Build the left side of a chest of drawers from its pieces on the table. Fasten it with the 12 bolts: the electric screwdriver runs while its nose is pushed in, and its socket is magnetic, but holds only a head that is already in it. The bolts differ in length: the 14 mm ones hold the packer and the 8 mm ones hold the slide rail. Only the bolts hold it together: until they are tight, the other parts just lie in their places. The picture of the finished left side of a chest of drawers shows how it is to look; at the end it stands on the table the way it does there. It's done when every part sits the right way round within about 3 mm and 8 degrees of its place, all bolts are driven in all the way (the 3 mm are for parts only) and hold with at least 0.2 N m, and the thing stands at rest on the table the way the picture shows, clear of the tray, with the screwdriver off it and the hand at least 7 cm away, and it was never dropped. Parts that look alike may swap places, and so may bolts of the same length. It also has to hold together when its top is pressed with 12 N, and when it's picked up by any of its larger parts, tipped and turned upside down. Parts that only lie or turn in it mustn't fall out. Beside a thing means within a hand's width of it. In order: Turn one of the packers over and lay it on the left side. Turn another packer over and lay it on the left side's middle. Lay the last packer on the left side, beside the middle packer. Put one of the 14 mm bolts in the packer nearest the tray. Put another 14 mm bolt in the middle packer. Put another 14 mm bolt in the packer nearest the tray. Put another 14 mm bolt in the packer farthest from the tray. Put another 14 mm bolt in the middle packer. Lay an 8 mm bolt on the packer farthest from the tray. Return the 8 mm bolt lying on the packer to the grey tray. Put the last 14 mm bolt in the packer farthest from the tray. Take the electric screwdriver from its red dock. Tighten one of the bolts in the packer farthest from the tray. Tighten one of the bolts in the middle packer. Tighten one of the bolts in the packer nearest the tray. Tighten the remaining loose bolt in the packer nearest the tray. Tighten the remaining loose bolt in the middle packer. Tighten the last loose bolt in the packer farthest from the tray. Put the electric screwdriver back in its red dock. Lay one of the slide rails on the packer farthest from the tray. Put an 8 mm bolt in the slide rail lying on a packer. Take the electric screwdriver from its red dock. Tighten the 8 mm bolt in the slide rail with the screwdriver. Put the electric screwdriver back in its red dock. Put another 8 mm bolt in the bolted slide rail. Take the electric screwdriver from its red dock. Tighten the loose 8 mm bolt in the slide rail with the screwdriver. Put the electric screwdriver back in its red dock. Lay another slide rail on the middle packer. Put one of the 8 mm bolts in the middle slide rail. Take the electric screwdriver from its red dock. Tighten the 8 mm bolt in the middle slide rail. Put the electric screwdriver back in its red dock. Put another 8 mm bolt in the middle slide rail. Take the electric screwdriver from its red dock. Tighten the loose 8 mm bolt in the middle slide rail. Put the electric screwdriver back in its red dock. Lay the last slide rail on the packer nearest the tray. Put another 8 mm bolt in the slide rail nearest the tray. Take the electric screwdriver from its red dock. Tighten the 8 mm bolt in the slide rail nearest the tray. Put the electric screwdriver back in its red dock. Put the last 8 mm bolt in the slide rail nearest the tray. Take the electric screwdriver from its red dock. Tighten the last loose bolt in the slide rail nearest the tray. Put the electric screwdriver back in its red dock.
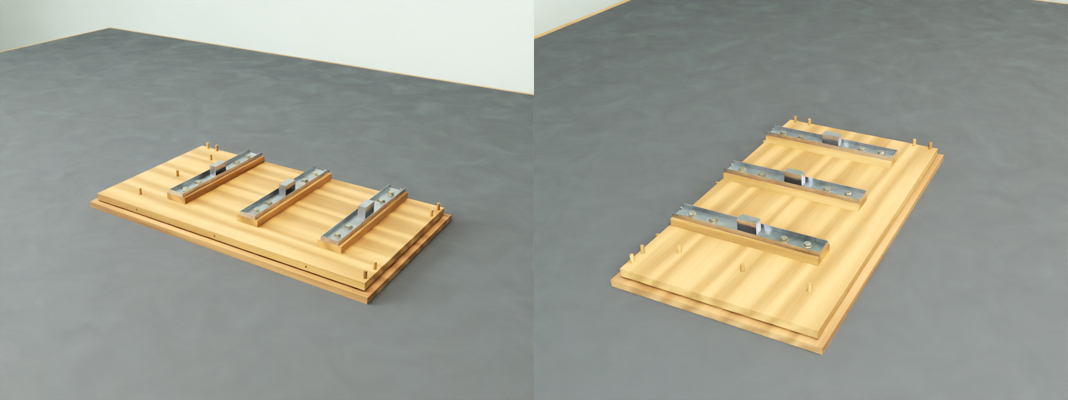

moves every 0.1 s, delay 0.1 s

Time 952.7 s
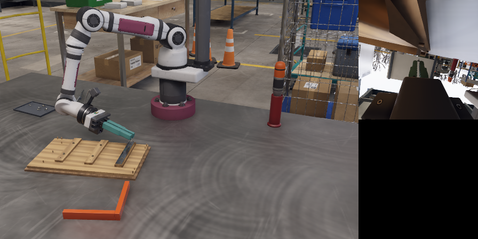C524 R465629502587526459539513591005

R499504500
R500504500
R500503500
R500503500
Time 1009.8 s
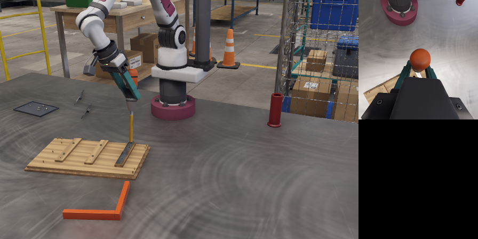C524 R467601512537590524575487435034

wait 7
R500500499
hold
R500500500
hold
hold
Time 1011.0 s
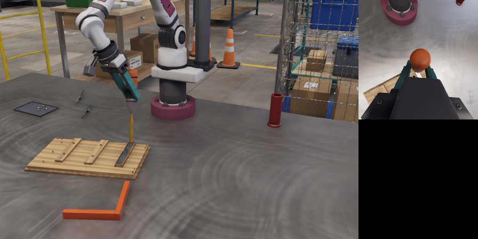C524 R467601512537590524575487435034

R500501500
hold
hold
R500502500
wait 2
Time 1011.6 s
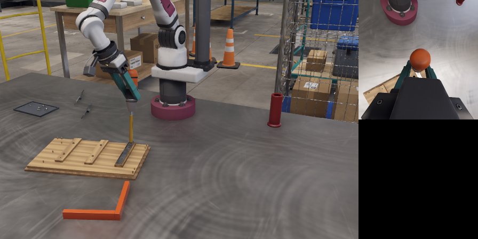C524 R467601512537590524575487435034

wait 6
R500501500
R500499500
R500498501
R500498501
R499497498502500500500
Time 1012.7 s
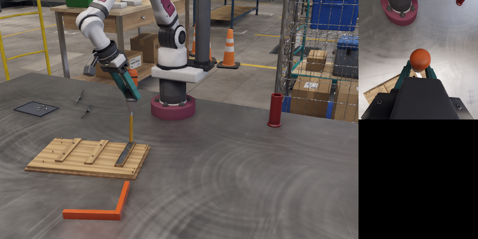C524 R467601513537590524575487435034

R499496494505500499500
R498497492507500498500
R497497490508500498500
R497497489508500498500
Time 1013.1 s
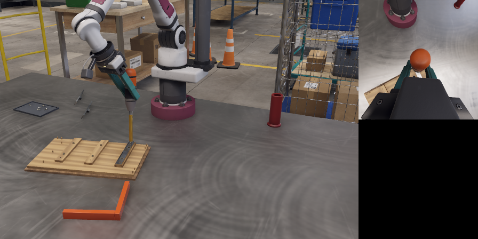C524 R465599509539586534575493434034

R498498490508500498500
R498498491508500498500
R498498491508500499500
R498499493506500499500
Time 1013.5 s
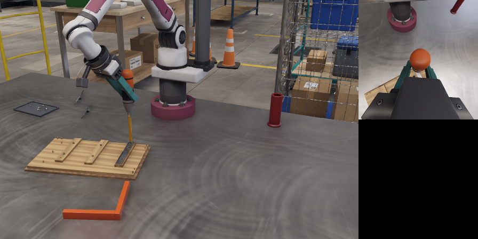C524 R465598505541580545575499434034

hold
hold
R500499500
hold
